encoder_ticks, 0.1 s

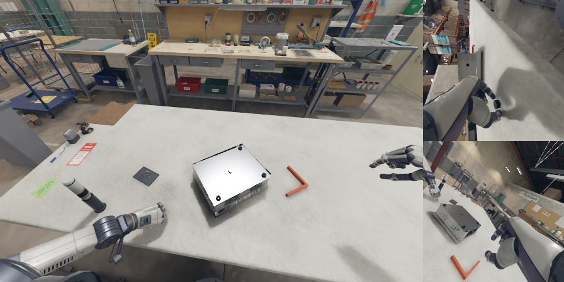R joints 2 68 14 84 129 -78 -71, 479 -453 1077, 25 44 -86, 43 75 50, 15, tips 15 26 124, 15 68 125, 7 43 74, -10 40 66, -21 39 60. L joints -27 62 -24 115 30 -7 -49, 369 279 773, 67 12 -73, -18 98 0, 16, tips 15 -25 124, 15 -69 125, 7 -44 74, -10 -40 66, -21 -39 59. Torso joints 751. Base. Camera 131 12 1467, 71 11 -70, 15 -99 0
2073,2824,2209,3000,3515,1156,1244,15,15,26,124,15,68,125,7,43,74,-10,40,66,-21,39,60,1742,2755,1776,3357,2392,1973,1493,16,15,-25,124,15,-69,125,7,-44,74,-10,-40,66,-21,-39,59,751,0,0,2048

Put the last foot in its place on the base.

2073,2824,2209,3000,3515,1156,1244,15,15,26,124,15,68,125,7,44,74,-10,40,65,-21,39,60,1742,2755,1776,3357,2392,1973,1493,11,15,-29,125,15,-66,126,6,-44,74,-10,-40,65,-21,-39,59,751,0,0,2048
